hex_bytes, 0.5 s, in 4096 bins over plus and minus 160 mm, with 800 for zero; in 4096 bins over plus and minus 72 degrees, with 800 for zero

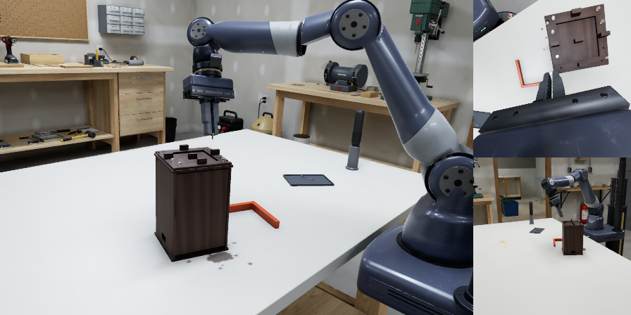R -48 199 869, 12 92 -37, -84 -11 -53, 6. Base. Camera 436, 2 29 96, 100 -6 0

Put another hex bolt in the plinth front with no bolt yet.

81790B85C81F83C7B1FFF800800800
